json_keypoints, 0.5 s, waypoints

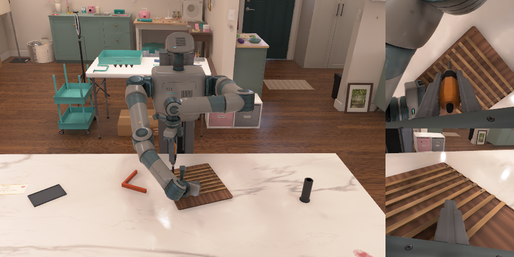R 592 48 790, -76 46 -46, 51 86 0, 0. L 564 -65 927, 0 0 -100, -94 35 0, 27. Base. Camera 1933 -155 1775, -88 12 -45, 12 99 3
{"right": {"points": [683.8, -6.7, 845.5, 587.2, 39.6, 790.4, 597.5, 56.7, 790.5]}, "left": {"points": [563.8, -65.2, 1047.4, 541.9, -56.5, 927.4, 585.7, -73.0, 927.3]}, "base": [0.0, 0.0, 0.000]}

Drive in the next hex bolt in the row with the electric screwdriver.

{"right": {"points": [683.5, -6.7, 842.8, 587.3, 39.3, 786.8, 597.6, 56.4, 786.7]}, "left": {"points": [560.0, -73.2, 1040.7, 542.8, -66.4, 920.8, 577.2, -79.4, 920.7]}, "base": [0.0, 0.1, 0.000]}
